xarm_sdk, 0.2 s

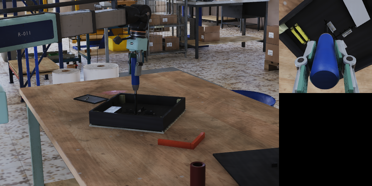R 691 280 212, -14 -4 -99, -25 97 -1, 31. Base. Camera 16 -1396 583, 37 90 -25, 92 -39 -2
arm.set_servo_cartesian([691.4, 279.7, 211.6, -179.5, -8.2, -165.6])
arm.set_gripper_position(275)
base.move(0.0, 0.0, 0.0)

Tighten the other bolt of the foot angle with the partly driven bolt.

arm.set_servo_cartesian([691.8, 276.7, 206.6, -179.5, -8.1, -165.6])
arm.set_gripper_position(191)
